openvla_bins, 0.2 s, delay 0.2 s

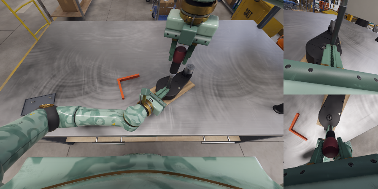R 117 -117 354, 0 50 87, 94 29 -17, 34. L 110 -19 512, 70 -52 49, 70 61 -36, 4. Base. Head 0 60. Camera 1283, 0 -50 -87

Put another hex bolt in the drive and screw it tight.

128 129 129 128 128 128 57 128 128 128 135 134 125 14 128 128 128 128 128
